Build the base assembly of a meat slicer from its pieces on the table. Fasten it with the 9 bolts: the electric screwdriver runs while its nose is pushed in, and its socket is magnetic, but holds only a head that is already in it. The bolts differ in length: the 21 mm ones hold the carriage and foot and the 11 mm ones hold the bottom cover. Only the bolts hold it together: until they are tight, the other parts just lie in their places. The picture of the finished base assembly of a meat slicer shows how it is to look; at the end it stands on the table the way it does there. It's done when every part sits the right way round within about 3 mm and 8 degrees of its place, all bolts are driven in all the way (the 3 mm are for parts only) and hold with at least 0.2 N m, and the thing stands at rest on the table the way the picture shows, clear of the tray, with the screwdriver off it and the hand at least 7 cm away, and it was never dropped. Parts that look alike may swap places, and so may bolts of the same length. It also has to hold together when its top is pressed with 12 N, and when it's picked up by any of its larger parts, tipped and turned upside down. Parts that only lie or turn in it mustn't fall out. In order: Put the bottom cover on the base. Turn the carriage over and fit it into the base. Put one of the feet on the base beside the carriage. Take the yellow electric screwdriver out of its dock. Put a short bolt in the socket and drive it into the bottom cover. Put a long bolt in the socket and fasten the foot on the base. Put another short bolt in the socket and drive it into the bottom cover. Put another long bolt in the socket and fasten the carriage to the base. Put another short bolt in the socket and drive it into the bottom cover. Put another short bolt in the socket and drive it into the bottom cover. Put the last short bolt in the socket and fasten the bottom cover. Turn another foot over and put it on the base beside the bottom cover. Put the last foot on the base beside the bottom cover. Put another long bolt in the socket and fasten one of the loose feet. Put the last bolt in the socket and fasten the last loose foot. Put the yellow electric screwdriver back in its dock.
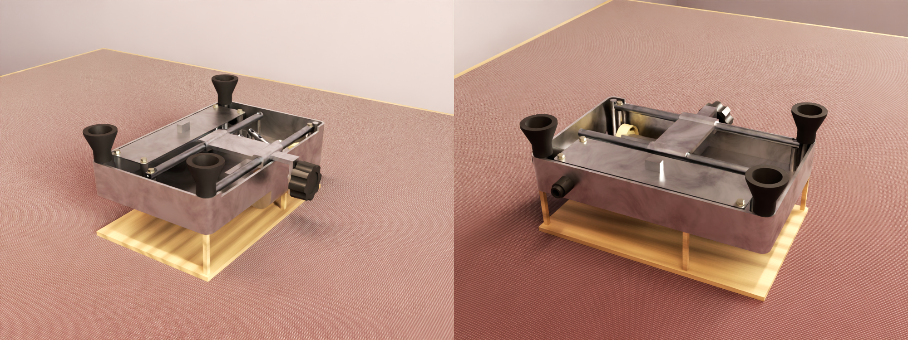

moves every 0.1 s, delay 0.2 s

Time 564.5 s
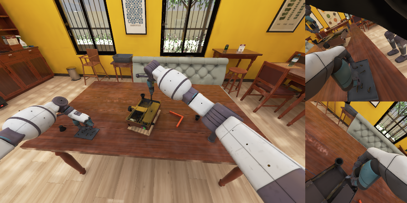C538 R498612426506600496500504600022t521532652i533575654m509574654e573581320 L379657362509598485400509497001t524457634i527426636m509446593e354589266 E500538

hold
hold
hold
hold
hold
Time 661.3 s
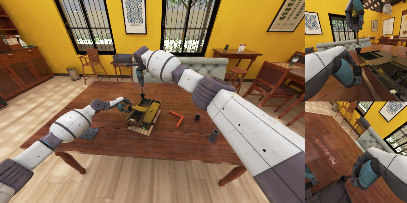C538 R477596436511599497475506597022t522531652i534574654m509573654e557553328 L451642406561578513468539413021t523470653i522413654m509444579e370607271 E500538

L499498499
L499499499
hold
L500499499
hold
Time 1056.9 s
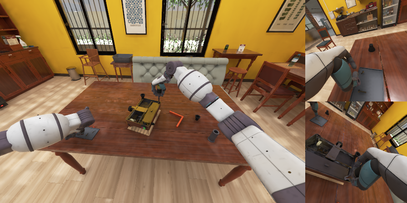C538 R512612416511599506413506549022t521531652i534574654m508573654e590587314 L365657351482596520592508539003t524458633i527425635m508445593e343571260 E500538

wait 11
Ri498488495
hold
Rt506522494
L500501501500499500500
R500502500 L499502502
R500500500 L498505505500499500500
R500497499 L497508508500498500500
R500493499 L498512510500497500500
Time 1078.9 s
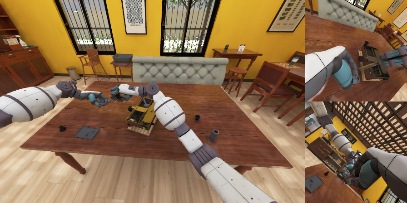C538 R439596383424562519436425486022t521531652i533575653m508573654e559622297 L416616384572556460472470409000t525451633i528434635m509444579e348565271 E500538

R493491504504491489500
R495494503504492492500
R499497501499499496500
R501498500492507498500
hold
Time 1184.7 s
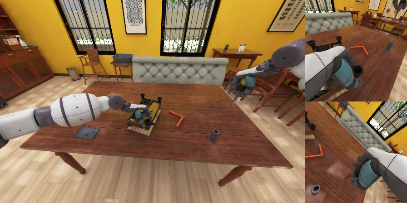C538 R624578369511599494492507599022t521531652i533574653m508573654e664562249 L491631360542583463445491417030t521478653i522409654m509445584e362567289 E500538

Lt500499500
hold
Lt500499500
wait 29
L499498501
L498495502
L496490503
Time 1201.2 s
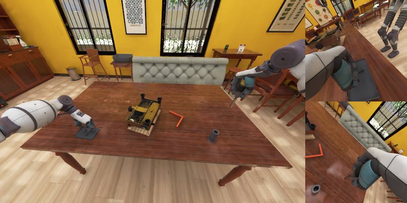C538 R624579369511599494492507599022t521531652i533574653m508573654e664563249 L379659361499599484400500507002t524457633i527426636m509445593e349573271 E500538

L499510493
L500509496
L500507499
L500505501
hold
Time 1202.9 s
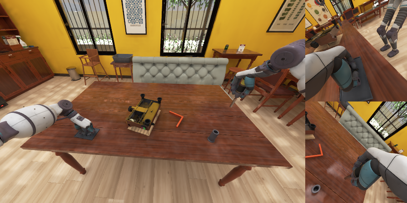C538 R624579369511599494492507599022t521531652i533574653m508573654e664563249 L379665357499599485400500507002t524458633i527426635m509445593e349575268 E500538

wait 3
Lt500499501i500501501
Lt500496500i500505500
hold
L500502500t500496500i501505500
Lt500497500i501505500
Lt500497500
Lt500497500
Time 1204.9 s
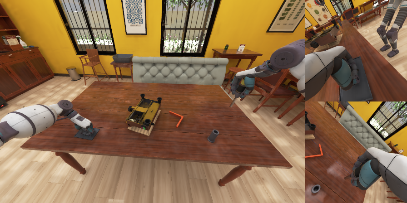C538 R624579369511599494492507599022t521531652i533574653m508573654e664563249 L379665357499599485400500507000t524452632i528434635m509446585e349575268 E500538

L500492500
L500492500t500497499i500503499m500500499
L500494500m500500498
Li501504498m500500497
Lt501496498m500500497
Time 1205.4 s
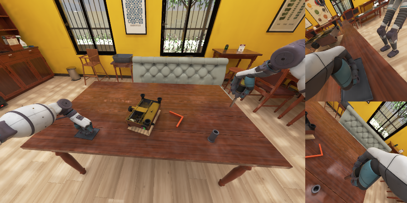C538 R624579369511599494492507599022t521531652i533574653m508573654e664563249 L379662358499599485400500507000t524452632i528434635m509445583e348574268 E500538

Lm500499497
hold
hold
hold
hold
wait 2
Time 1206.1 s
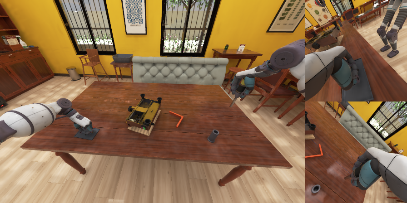C538 R624579369511599494492507599022t521531652i533574653m508573654e664563249 L379662357499599485400500507000t524452633i528435635m509444579e348574268 E500538

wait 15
R499498500
R495499501500499500500 L500497499
R491499504501497500500 L500495500e497495500
R483499508502495500500 L501491502499498500500
R475499511503494499500 L503488504498496500500
R467499515504492499500 L505484507496494501500
R460501517505490499500 L507484508495491501500
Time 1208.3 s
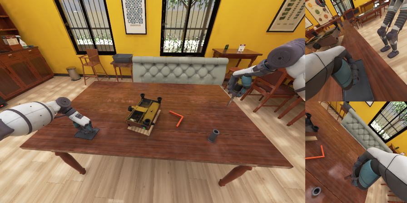C538 R619578371511599497487505599022t521531652i533574653m508573654e663564251 L379658358499599484400500505000t524452633i528435635m509444579e347571268 E500538

R455500518505489499500e486511524 L510484511493488501500
R453499518505488499500 L511484513492487501500
R452499517506488500500 L512485514491486501500
R452501516506488500500 L512486514491485501500
R451501514506488500500 L513485514491485501500
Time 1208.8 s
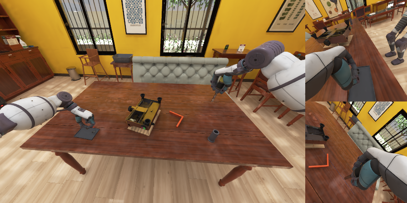C538 R594579382513599509467496594022t521531652i533574653m508573654e654571266 L385649363502596471401497484000t524452633i528435635m509444579e350569272 E500538

R450500513506488501500 L513486513491485500500
R450501511506488501500 L513486513492485499500e505495509
R450501510506488501500t503520494 L512485513492484499500
R450500508506488501500 L512484513492484498500
R450500507506488501500 L512487511491485497500
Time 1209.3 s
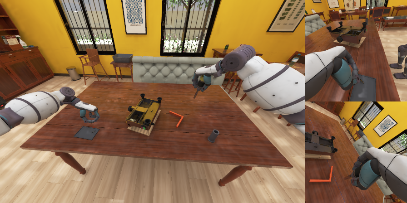C538 R571580389510597520449487585022t521531652i533574653m508573654e646577275 L391642369511590459408493461000t524452633i528435635m509444579e352569277 E500538

R450499507506487502500t503520495e482509518 L512486512492485497500
R449500505506487502500 L512486512492485497500
R450500504506488502500 L512485512492485496500
R450500503506488503500 L512485512492485496500
R451500502506488503500 L512486511492485495500e499496500
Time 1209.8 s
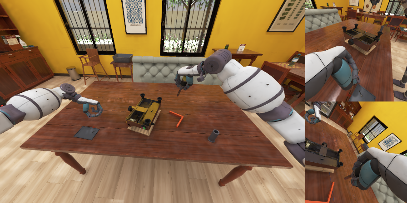C538 R542580393501595532431477568022t521531652i533574653m508573654e633584287 L399633376529581449423488437000t524452633i528435635m509444579e354567280 E500538

R450501500505487503500 L513486511493485495500
R450501499505487503500 L513485510493484494500
R450500498505488504500 L513485510494484494500
R450501496505488504500e478509512 L512486509494485494500
R451501494505487504500 L514486508494486493500
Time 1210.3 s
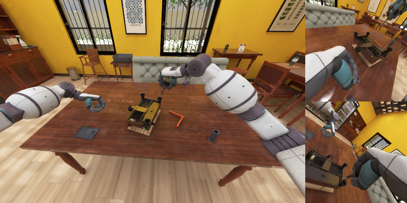C538 R518580393489591539420469551022t521531652i533574653m508573654e624588294 L406626381549571449440485421000t524452633i528435635m509444579e354566280 E500538

R452501493505487504500 L514486506495487494500
R451501493505488504500 L514487504497489495500
R451500492504488504500 L511487502498493497500
R452500491504488504500 L509490500499496498500
R453500490504487505500 L507493499499498499500
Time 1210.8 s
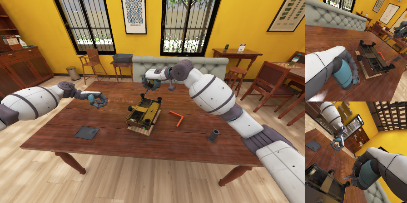C538 R492581391474586543413459529022t521531652i533574653m508573654e611593300 L413618385565562456457483411000t524452633i528435635m509444579e351566276 E500538

R453501489504487505500 L504496499
R453501486504487505500 L502497499500499499500
R454501485503487505500
R454501483503487506500
R454501483503488506500
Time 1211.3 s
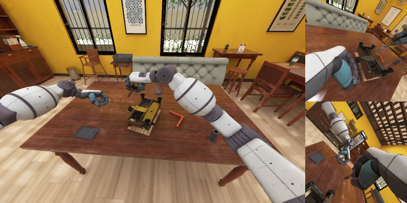C538 R466582385458581541413451506022t521531652i533574653m508573654e597598305 L416615385568560458459482410000t524452633i528435635m509444579e350565275 E500538

R458504485503489505500
R463505488502490504500t502521494
R470507492501493503500e479504503
R476507495501495502500
R484507499
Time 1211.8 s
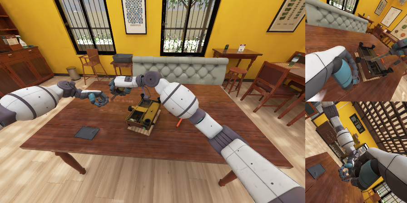C538 R442584377442574535419443486022t521531652i533574653m508573654e580604308 L416615385568560458460482410000t524452633i528435635m509444579e350565274 E500538

R490508501
R495505502
R497503501
hold
hold
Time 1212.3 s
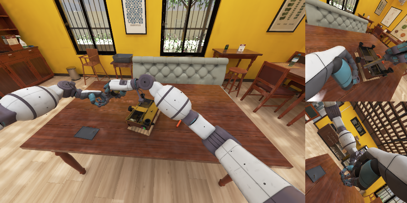C538 R437588377441573534420443484022t521531652i533574653m508573654e575605308 L416616385568560458460482410000t524452633i528435635m509444579e350565274 E500538

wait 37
Rm500496499
hold
hold
Rm500496498
hold
hold
hold
hold
hold
hold
R501501499500500501500
R502505498501500504500
R503509497503500506500
R504511497504501507500
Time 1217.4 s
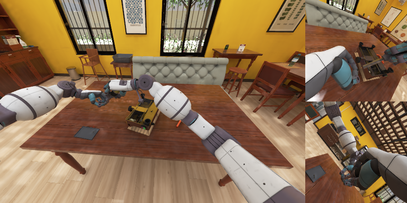C538 R437588377441573534420442484022t521531652i533574653m508573654e575606307 L416616385568560458460482410000t524452633i528435635m509444579e350565274 E500538

R503511497503501508500
R502512497503501508500
R501510499503501506500
R499507500 L500499500
R497503500
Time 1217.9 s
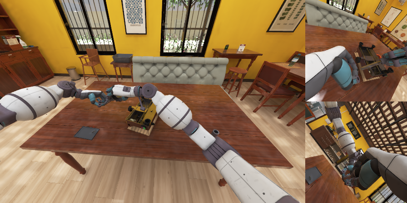C538 R438594376432563538428433482022t521531652i533574653m508573654e576617299 L416616385568560458460482410000t524452633i528435635m509444579e350565274 E500538

R497501501
R498500501501499499500
hold
R499497501501498498500
R498496501501497496500
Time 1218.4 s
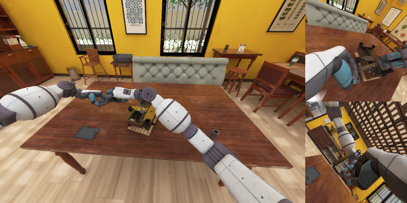C538 R437596377431560540429432480022t521531652i533574653m508573654e574619297 L416615385568560458460482410000t524452633i528435635m509444579e350565274 E500538

R496494502502496493500
R494493503502494490500
R494491504502493489500
R496493503501493490500
R498496501499498495500
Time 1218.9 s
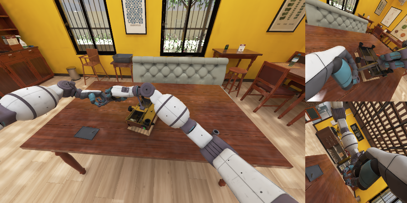C538 R435594378435567537424441472022t521531652i533574653m508573654e572610305 L416615385568560458460482410000t524452633i528435635m509444579e350565274 E500538

R500498500494505500500
R501498499493507502500
R501498499498502500500
R501498499502498499500e502496502
hold
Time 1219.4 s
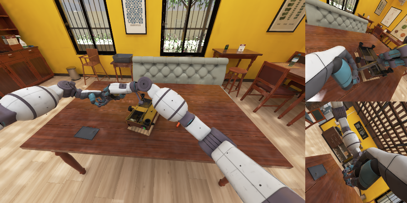C538 R434593378439572533421443477022t521531652i533574653m508573654e572608307 L416615385568560458460482410000t524452633i528435635m509444579e350565274 E500538

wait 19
Rt502520495
hold
hold
hold
hold
hold
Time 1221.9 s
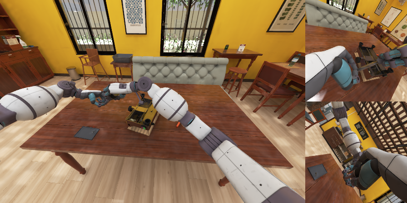C538 R434593378438571534421444474023t521531652i533574653m508573654e572607307 L416615385568560458460483410000t525452633i528435635m509444579e350565274 E500538

R500499500
R500500500 L500501500t500498499i500502499
Lt500499500i500501500
Lt500501500i500499500
R500499500
Lt500502500i500498500
Lt500502500i500498500
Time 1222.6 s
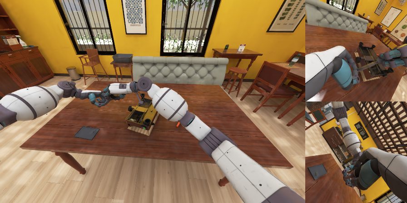C538 R434593378438571534421444474023t521531652i533574653m508573654e572607307 L416616385568560458460482410000t525452633i528434635m509444579e350565274 E500538

Lt500505500i499494500m500501502
R501498499 L499500500t500508500i499491500m500501507
R504496498 L496501501500501501500t500506500m500502509
R508493497500500499500 L493502502501502501500i499495500m500501509
R515490496499501497500 L492503503502505502500t500498500i500501500m500500507
R524487494498502494500 L491506501503509503500e509499513
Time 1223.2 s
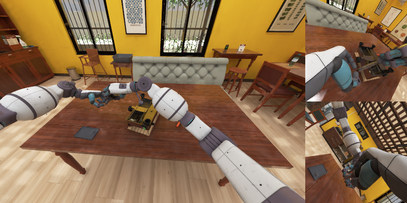C538 R435593378439571534421444474023t521531652i533574653m508573654e572607307 L415616385568560457459482410004t524460633i527425635m509446585e350565275 E500538

R532487492496502491500 L492507500504513503500i500502500
R538490491495503488500 L494509497504515504500m500500501
R540493490493504485500 L496510496504516505500
R540494489493504484500e531469507 L496510495505516505500
R539493488493504484500 L496509495506516504500
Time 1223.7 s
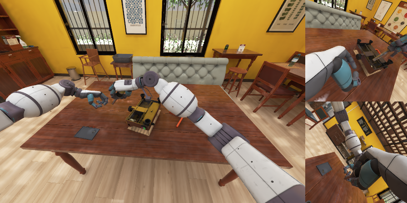C538 R448589375449579532414453479023t521531652i533574653m508573654e584600309 L411620385557566450445485418002t525458633i527426635m509446592e355566281 E500538

R538495486492504484500 L495510494506516503500
R538495486492504484500 L496509495506517503500
R537496486492504484500 L496510495506517503500e511498513
R536498485491504484500 L497509494506516503500
R536500484491504484500m500495498e517475502 L495509494506516503500
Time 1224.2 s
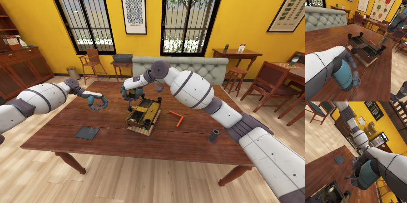C538 R469587368475594525403477491023t521531652i533574653m508573654e598586311 L407625382537574444425489435002t525458633i527426635m509446592e361567288 E500538

R532503485492503485500 L495509494507516502500
R527507487493503487500 L496509494507517501500
R519510490495502491500i499487495 L496510493506517501500
R511511494497501494500 L495510494506516501500
R505510497498500497500 L495510494506516500500
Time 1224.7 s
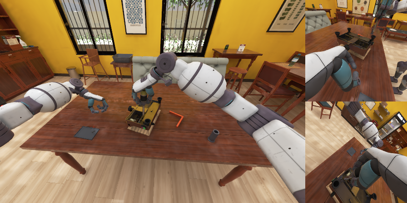C538 R489589360503599512400503499023t521531652i533574653m508573654e607575311 L404631379516583447408493461002t525458633i527426635m509446592e365567292 E500538

R501507499i497488496 L495509494506516499500
R500504500i497489496 L495509493507516499500
L495510493507516499500e502499502
R500500499i497488496 L495510493506516499500
L495509493506516498500
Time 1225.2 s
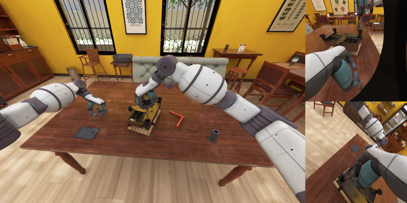C538 R491594359506599510400506500022t521531652i534574653m508573654e607576310 L401636376504588453401496485002t525458633i527426635m509446592e367569293 E500538

L495510492506516498500
Ri498487495 L495510493506516497500
L495510493505516497500
L495510493505516497500
L495509493505516496500
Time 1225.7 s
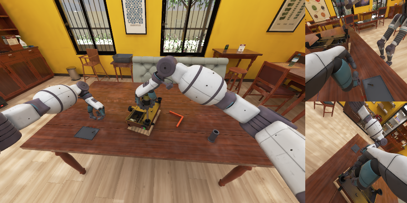C538 R491594359506599510400506500022t521531652i534574654m508573654e608577310 L398642373495594466401501517002t525458633i527426635m509446592e367570293 E500538

L494509493505516496500e499500499
L494510493505516495500
L494510493504516495500
L494510492504516495500
L494511493504515496500
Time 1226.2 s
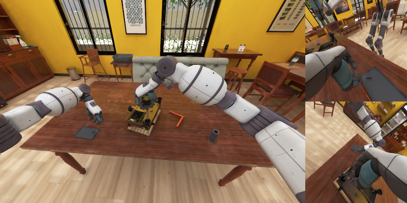C538 R491594359506599510400506500022t521531652i534574653m508573654e607577310 L395647370494597477411505545002t525458633i527426635m509446592e367572292 E500538

L495513494503513496500
L497515496502510497500
L498515498501506498500
Rt503521495 L499512499500503499500
L500508499
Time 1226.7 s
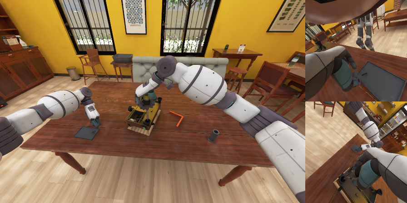C538 R491594359506599510400506500022t521531652i534574653m508573654e608577310 L392654367496599483424508564002t525458633i527426635m509446592e368575292 E500538

hold
hold
hold
hold
hold
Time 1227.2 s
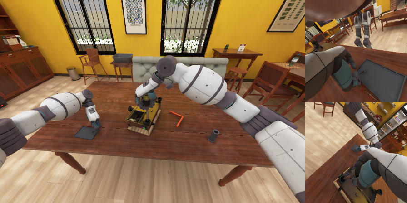C538 R491594359506599510400506500022t522531653i534574654m508573654e607577310 L392657367497599483425509565002t525458633i527426635m509446592e369576293 E500538

hold
hold
hold
hold
hold
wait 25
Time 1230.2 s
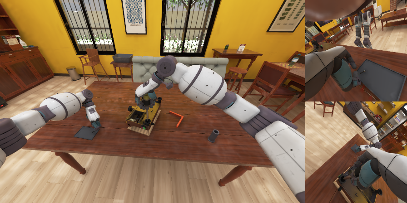C538 R491594358506599510400506500022t522531653i534574654m508573654e607577310 L392657367497599483425509565002t525458633i527426635m509446592e369576292 E500538

hold
hold
hold
hold
hold
hold
hold
hold
hold
hold
hold
hold
hold
hold
Rt503521494
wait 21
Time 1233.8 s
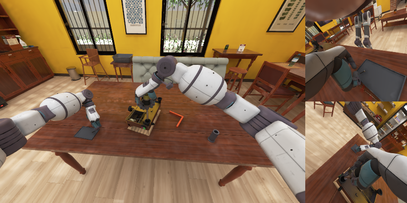C538 R491594358506599510400506500022t522531653i534574654m508573654e607577310 L392657367497599483425509565002t525458633i527426635m509446592e369576292 E500538

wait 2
R501500500500501501500
R504504499500501503500
R506508499500500505500
R508509499501500506500
R507509500501500506500
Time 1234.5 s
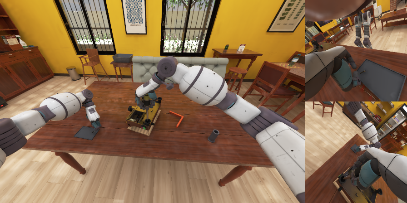C538 R491595358505599510400505500022t522531653i534574654m508573654e609578309 L392657367497599483425509565002t525458633i527426635m509446592e369576292 E500538

R505509499500500505500
R504509499500500504500
R504507500500500504500
R503506500
R502504500
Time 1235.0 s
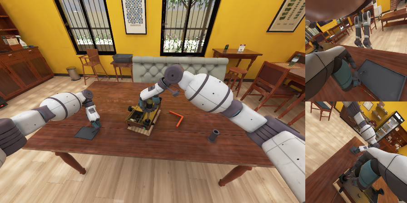C538 R494601358495599511400494500022t522531653i534574654m508573654e615585302 L392657367497599483425509565002t525458633i527426635m509446592e369576292 E500538

R501502500
R501501500
R502500500
R503499500
hold
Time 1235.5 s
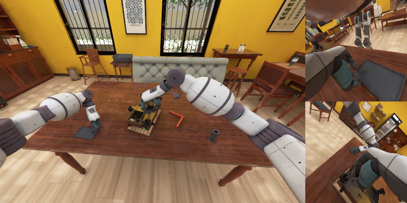C538 R495603358493599510400493500022t522531653i534574654m508573654e615586301 L392657367497599483425509565002t525458633i527426635m509446592e369576292 E500538

R500499499
R498499499500500498500
R497499499
R497498500500500498500
R497498500500500498500
